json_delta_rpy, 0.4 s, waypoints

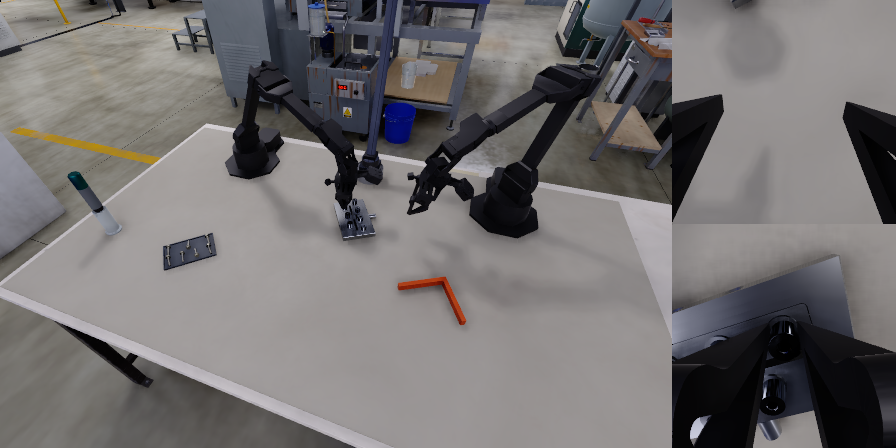R 221 -25 39, 0 0 -100, -96 -26 0, 15. L 238 192 113, 1 -31 -95, -100 0 -1, 66. Camera 967 231 738, -66 -25 -71, -34 94 -2

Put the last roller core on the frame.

{"right": {"position": {"x": -0.1, "y": -0.3, "z": -2.6}, "grip": 0.46}, "left": {"position": {"x": -0.1, "y": 0.0, "z": -0.1}}}
